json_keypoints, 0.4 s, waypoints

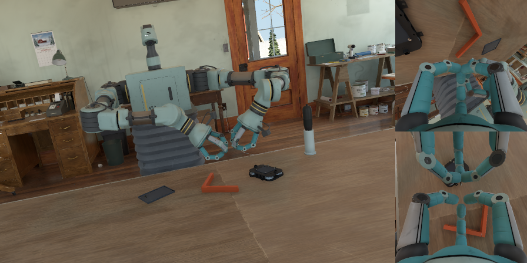R 489 202 876, 18 71 -68, 76 -54 -37, 12, tips 0 -14 132, 12 7 133, -12 7 133. L 498 238 888, -14 -57 -81, 80 -54 24, 0, tips 0 7 133, 7 -4 134, -7 -4 133. Base. Camera 1581 8 1247, -97 9 -24, 13 98 -15
{"right": {"points": [467.1, 116.1, 957.1, 477.1, 210.3, 881.8, 501.1, 193.1, 870.2], "thumb": [0.0, -14.2, 132.1], "index": [11.9, 7.1, 133.0], "middle": [-11.7, 6.9, 132.6]}, "left": {"points": [514.9, 306.0, 985.2, 505.6, 232.1, 890.6, 489.5, 243.0, 885.8], "thumb": [0.0, 7.4, 133.1], "index": [7.2, -3.8, 134.2], "middle": [-6.5, -4.2, 133.4]}, "base": [0.0, 0.0, 0.000]}

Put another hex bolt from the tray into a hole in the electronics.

{"right": {"points": [467.6, 115.3, 956.5, 477.4, 209.9, 881.7, 500.9, 193.2, 870.1], "thumb": [0.0, -14.3, 132.1], "index": [11.4, 7.4, 132.1], "middle": [-11.7, 6.9, 132.7]}, "left": {"points": [514.6, 305.3, 984.7, 505.4, 231.1, 890.3, 489.2, 242.6, 885.0], "thumb": [0.0, 4.0, 131.0], "index": [3.1, -1.7, 131.2], "middle": [-1.9, -1.1, 130.1]}, "base": [0.0, 0.8, 0.000]}
